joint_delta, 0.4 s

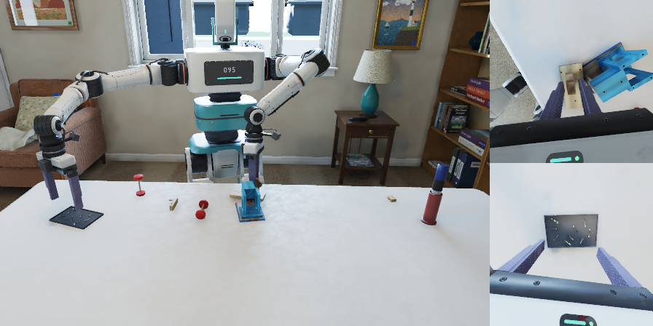R joints 81 73 -94 60 -86 77 -149, 439 -617 83, 0 0 -100, 69 72 0, 119. L joints 103 10 -125 98 -85 55 -36, 430 30 62, 7 -1 -100, 86 -50 7, 33. Torso joints 361. Base. Camera 1511 -280 642, -89 22 -40, 24 97 0

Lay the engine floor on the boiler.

R499500500499500499500500 L478491486484483482505500 B500500500
